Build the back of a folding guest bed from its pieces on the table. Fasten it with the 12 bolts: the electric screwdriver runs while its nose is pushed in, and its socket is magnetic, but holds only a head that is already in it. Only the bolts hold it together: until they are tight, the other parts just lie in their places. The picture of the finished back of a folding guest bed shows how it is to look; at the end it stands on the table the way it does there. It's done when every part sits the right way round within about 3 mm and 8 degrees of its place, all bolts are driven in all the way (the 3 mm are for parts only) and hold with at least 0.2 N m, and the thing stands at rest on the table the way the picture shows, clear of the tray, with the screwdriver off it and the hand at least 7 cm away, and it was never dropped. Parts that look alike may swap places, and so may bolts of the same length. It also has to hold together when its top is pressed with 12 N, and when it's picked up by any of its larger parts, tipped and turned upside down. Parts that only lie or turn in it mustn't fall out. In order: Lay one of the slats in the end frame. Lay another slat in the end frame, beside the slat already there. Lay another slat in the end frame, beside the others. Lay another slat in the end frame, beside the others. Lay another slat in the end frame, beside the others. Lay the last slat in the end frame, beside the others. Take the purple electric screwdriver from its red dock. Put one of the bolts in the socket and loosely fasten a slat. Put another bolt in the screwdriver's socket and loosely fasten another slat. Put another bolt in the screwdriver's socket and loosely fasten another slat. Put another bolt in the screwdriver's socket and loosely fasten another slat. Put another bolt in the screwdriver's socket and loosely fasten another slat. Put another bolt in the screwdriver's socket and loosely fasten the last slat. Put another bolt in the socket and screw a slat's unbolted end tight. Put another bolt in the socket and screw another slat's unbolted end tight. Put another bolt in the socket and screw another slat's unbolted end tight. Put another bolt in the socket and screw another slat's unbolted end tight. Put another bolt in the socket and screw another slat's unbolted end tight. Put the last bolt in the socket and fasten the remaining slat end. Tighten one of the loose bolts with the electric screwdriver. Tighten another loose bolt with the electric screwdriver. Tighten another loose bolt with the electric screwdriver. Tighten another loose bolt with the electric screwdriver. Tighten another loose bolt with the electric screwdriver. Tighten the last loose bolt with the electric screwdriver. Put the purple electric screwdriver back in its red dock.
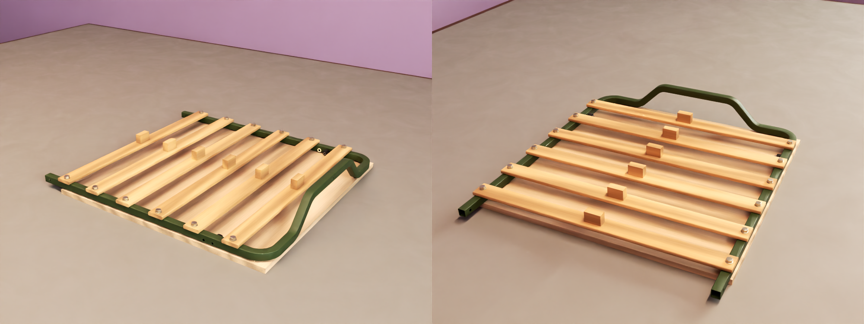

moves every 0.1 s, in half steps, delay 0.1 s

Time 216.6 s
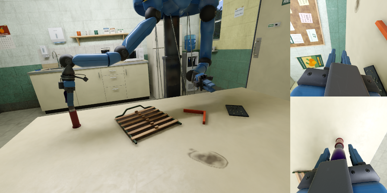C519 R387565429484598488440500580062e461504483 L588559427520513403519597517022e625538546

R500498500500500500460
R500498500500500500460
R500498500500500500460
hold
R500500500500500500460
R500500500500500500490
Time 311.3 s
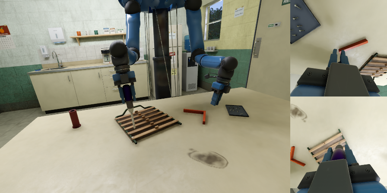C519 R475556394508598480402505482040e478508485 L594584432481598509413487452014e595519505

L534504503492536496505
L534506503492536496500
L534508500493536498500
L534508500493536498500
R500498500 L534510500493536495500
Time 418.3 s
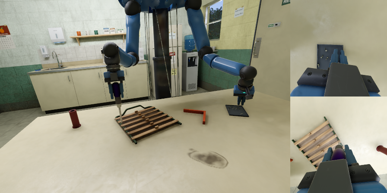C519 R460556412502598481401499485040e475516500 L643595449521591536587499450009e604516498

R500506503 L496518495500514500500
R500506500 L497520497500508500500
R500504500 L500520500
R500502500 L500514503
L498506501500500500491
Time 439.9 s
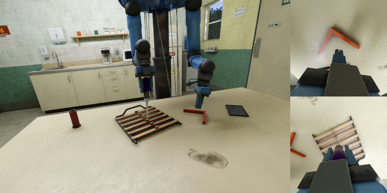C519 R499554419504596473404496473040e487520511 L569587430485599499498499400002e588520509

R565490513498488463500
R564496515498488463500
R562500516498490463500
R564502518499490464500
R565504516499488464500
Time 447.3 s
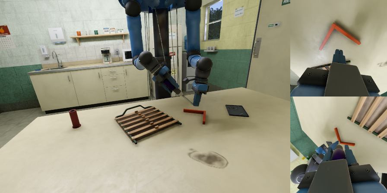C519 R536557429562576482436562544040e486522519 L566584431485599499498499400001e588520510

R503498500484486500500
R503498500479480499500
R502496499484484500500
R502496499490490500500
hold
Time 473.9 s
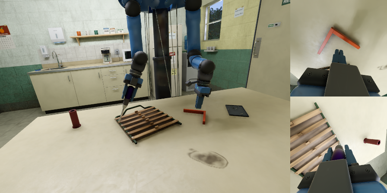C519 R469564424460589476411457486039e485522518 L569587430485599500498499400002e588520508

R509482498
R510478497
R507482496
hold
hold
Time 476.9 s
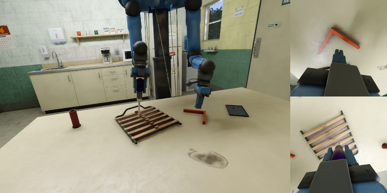C519 R490555424494596473404487476039e485522517 L569587430485599500498499400002e588520509

R572484506499488464500
R571490504498488463500
R569498505498488463500
R569502508498488463500
R569502505498488463500
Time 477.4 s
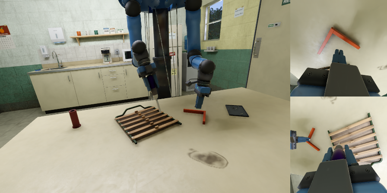C519 R509553426530592473408520465039e485522519 L569587430485599500498499400002e588520509

R569504505498488463500
R568506507498488463500
R565506506496490464500
R559504506498490466500
R552502506500490472500
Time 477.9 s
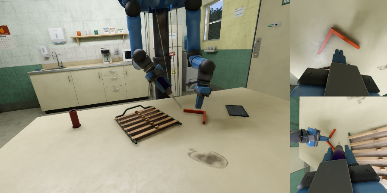C519 R528554428561575477424548456039e485522521 L569587430485599500498499400002e588520509

R538500505499492480500
R524500504499496486500
R511500504
hold
hold
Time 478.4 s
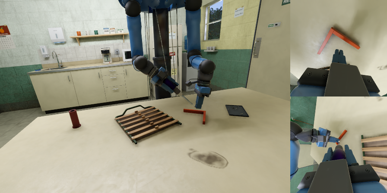C519 R537555429575564481436560451039e485522520 L569587430485599500498499400002e588520509

hold
hold
hold
R500496500
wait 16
L497496503
L494492505
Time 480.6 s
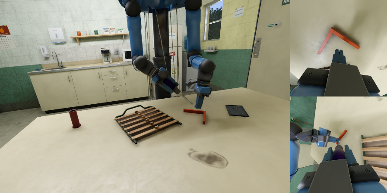C519 R537555429575564481436560451039e485522520 L569587430485599500498499400002e588520509

L491490505
L490490503
L491490502
L493490501
L494492499
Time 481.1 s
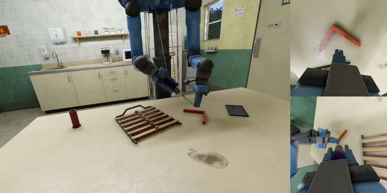C519 R537555429575564481436560451039e485522520 L567585431485599500498499400002e588520509

hold
L497498500
hold
L498498501
L498496501
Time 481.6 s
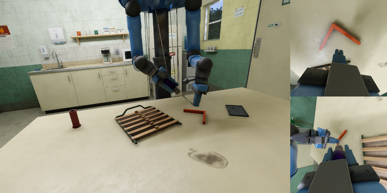C519 R537555429575564481436560451039e485522520 L566584430485599500498499400002e588520509

hold
L498498504
L500498503
L502496499
L500496497
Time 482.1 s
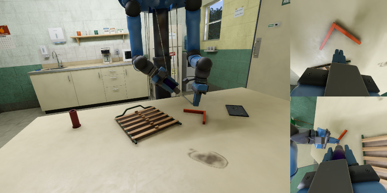C519 R537555429575564481437560451039e485522520 L565584431485599499498499400002e587520509

L497498497
hold
R501500502 L498498501
hold
L498496501
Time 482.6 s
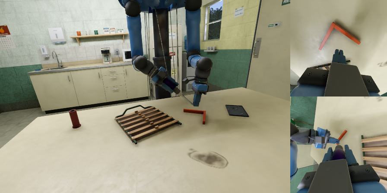C519 R537555429575563480436560451039e485522520 L565584430485599500498499400002e587520509

hold
R501500502502502499500
R500500500510510500500
R502502499520520499500
R502502499526526500500
R500500500527528498500
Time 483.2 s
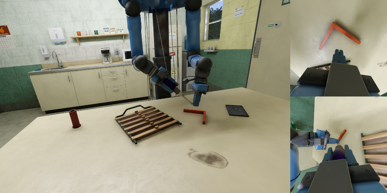C519 R536555429573565480433564462039e485522521 L565583430485599500498499400002e587520509

R498500501527528498500
R498500501527528498500
R498502501527528498500
R498502501527528498500 L498498501
R500500500526526500500
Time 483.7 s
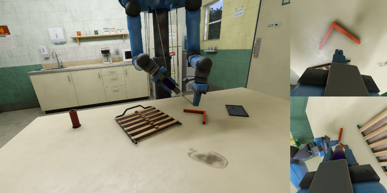C519 R536556429568570479428569498039e485522521 L565583430485599500498499400001e587520509

R500500500526526500500
R500500500527528498500
R500500500527528498500
R498500501526528500500
R498500501523526499500
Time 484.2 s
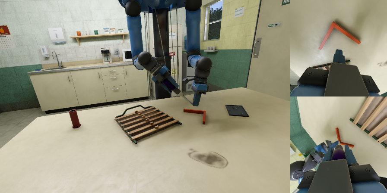C519 R536556429563575481432565535039e486522519 L565583430485599499498499400000e587520509

R500500500504506499500
R502498499484486500500
R502498499478480502500
R502496499483484501500
R500498500490492500500
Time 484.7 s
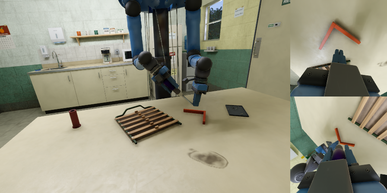C519 R536556429563575481433565536039e486522519 L565583430485599500498499400002e587520509

hold
hold
hold
hold
hold
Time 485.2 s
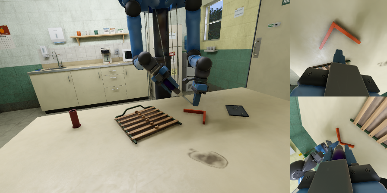C519 R536556429564575480432566530039e486522519 L565583430485599500498499400000e587520509

hold
hold
hold
L500500500498500501514
L500500500498500501511
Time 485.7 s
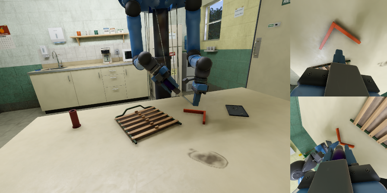C519 R536556429563575480432566530039e486522520 L565583430485599500498499400000e587520509

hold
hold
hold
hold
L501502502
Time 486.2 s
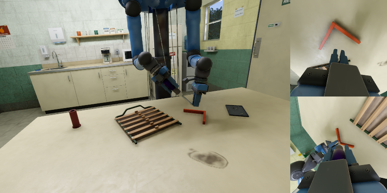C519 R536557429563575480431566530039e486522520 L565583430485599499498499400011e587520509

L507506502
R496494501 L511510501
R488486502 L513510500
R487482503 L508508501
hold
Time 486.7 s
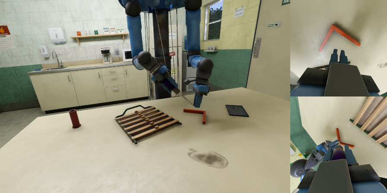C519 R535555429563575480431566530039e486522520 L567585430485599499498499400011e588520509

L500500500
R500498500
hold
hold
hold
hold
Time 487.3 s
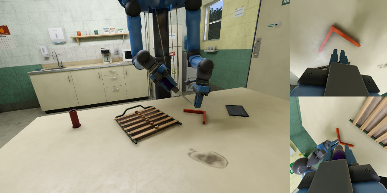C519 R534554429563575480431566530039e486522520 L568586430485599499498499400011e588520509

hold
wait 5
R491498502498498501500 L505500503502498499500
R473498502499498506500 L515502509503490497500
R450500502500496513500 L529504513505482493500
R426500504498492520500 L545504517508476491500
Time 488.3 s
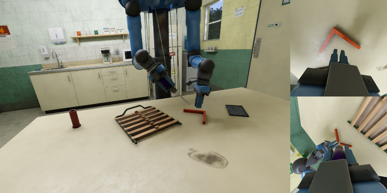C519 R530554429561577481429564529039e485522520 L570586431486599500503501400011e588521510

R409502505496492524500 L556506521508470488500
R401502506498492525500 L557508523508468488500
R400500507499490527500 L559508524510468487503
R397500504497490528500 L559506524510466487500
R397502504497490528500 L557506523510466487500
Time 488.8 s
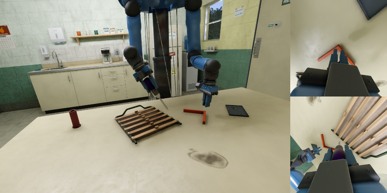C519 R504555430543588483414546521039e483522518 L585588438496600506532507406011e590521513

R397500507497490528500 L556506524510466487500
R397498507497490528500 L556506524510468487495
R399498506499490527500 L556504527510468487500
R399496506499490527500 L557504525510466487500
R394496507496490527500 L558506527510466487500
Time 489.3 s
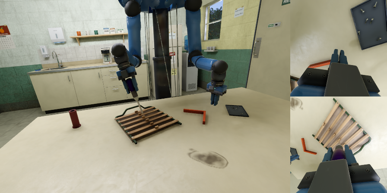C519 R476556431521596483403523511039e480521516 L601590445504599516561510422008e592522514

R397496507496492527500 L558506527510468487500
R405498508498492525500 L556504527510468487500
R420498506498492523500 L556504524510466487500
R444496505498494517500 L556504524510466487500
R466496502500498510500 L556506524510468487500
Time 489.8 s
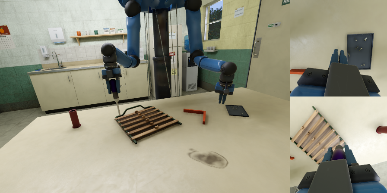C519 R451555432501598481400502503039e476521515 L616592452508596527584508447008e595521513

R483496501 L557506525510468487500
R496498501498500501500 L554506525508468488500
L552504525508470488500
L543504521508474491500
L530504514506482492500
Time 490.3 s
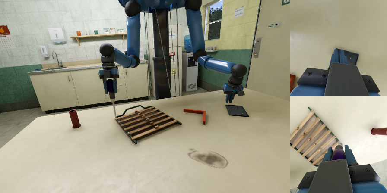C519 R448555432498598480400499502039e476521515 L631593459509592538597502475008e599520510

L519502508503488495500
hold
hold
hold
hold
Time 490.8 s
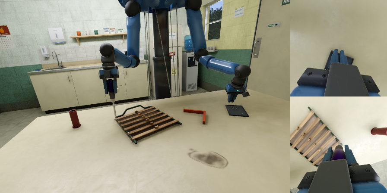C519 R448555432498598480400499502039e476521515 L634594461508591541598499482008e601520508

hold
hold
hold
hold
hold
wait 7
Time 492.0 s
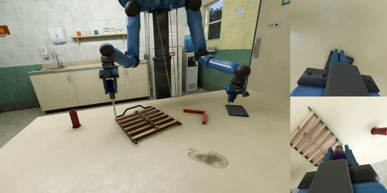C519 R448555432498598480400499502039e476521515 L634594461508591541598499482008e601520508

hold
hold
hold
hold
hold
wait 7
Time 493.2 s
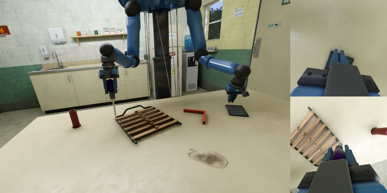C519 R448555432498598480400499502039e476521515 L634594461508591541598499482008e601520508

hold
hold
hold
hold
hold
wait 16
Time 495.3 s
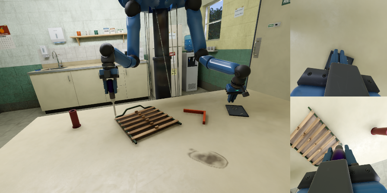C519 R448555432498598480400499502039e476521515 L634594461508591541598499482008e601520508

hold
R503500503 L500506497500498500500
R504504507 L498516491500494500500
R504508507 L498520491500492500500
R502508506 L498518494500494500500
R501506502 L499516498
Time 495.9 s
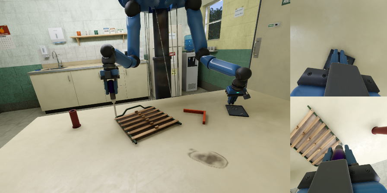C519 R448557433498598480400499502039e476521517 L634597459506591542599499486008e602519505

R500502500 L500516500
R500500500 L502510499
R500500500 L500504500500500500492
R501502502 L500502500
hold
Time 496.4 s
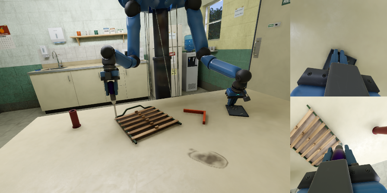C519 R448559433498598480400499502039e477521517 L634600459506591542599499487008e603518503

R500500500
R500500500
R500502500
hold
hold
hold
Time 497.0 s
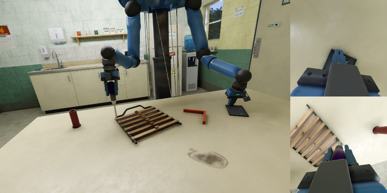C519 R448559433499598480400499502039e477521517 L634600459506591542599499487002e603518503

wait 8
R500498500
R500496500
R498496501
R500496500
R503496497
hold
R500498503
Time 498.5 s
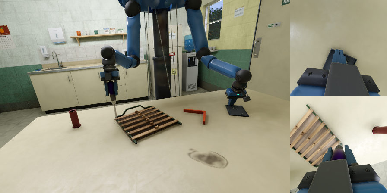C519 R448559433498598480400499502039e477521517 L634600459506591542599499487002e603518503

hold
R499498498
R502498496
R504498499
R503498503
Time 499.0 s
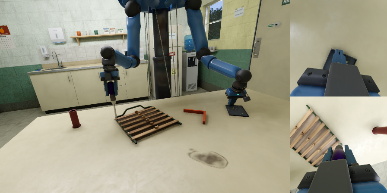C519 R448559433499598480400499502039e476521517 L634600459506591542599499487002e603518503

R498496501
R496496498
R502498499
hold
R501500504
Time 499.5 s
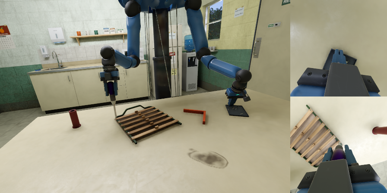C519 R448559433498598480400499502039e476521517 L634600459506591542599499487002e603518503

hold
R500500500
R501498494
R502498499
hold
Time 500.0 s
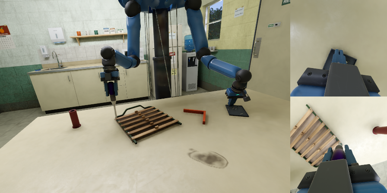C519 R448559433499598480400499502039e476521517 L634600459506591542599499487002e603518503

hold
hold
hold
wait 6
R503500500
R504500499
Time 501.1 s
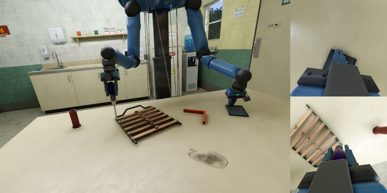C519 R448559433498598480400499502039e477521517 L634600459506591542599499487002e603518503

R503502500
R502502499
R500502500
R501500502
hold
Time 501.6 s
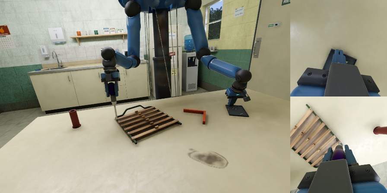C519 R449560433498598480400499502039e477521517 L634600459506591542599499487002e603518503

hold
hold
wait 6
R498500501
hold
R500500503
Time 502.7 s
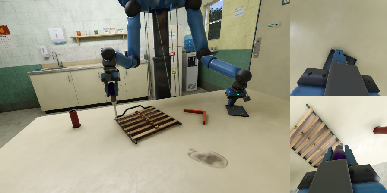C519 R449560433499598480400499502039e477522518 L634600459506591542599499487002e603518503

R500500503
R498500504
hold
hold
R503500497
